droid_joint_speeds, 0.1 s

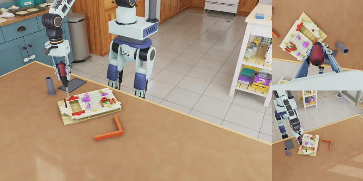R joints 0 54 6 69 -5 57 -20, 646 35 181, -2 1 -100, 43 -90 -2, 34. Torso joints 429. Base. Camera 1338 923 773, -71 -46 -54, -54 84 0

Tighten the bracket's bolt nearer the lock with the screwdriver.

[0.03, -0.33, 0.07, 0.02, -0.02, 0.30, -0.18, 1.00, -0.001, 0.000, 0.000, 0.00]
